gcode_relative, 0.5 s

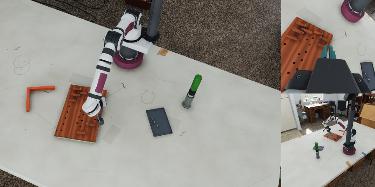R 364 7 74, -65 -16 -75, -49 84 24, 6. Camera 1062 356 1255, -56 -13 -82, -37 92 11

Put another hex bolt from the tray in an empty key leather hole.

G91 G1 X1.2 Y-34.8 Z-15.9 A-14.5 B-2.6 C-19.6 S0.2
